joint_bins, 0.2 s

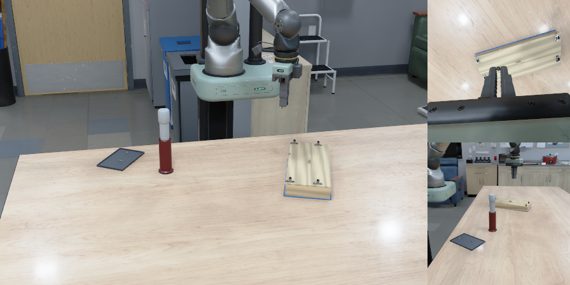R joints 23 39 42 93 -30 59 151, 589 63 252, 1 0 -100, -84 54 0, 6. Torso joints 563. Base. Camera 2040 -420 771, -90 17 -39, 19 98 0

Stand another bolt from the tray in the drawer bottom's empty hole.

111 145 118 123 111 128 126 0 128 128 128 128
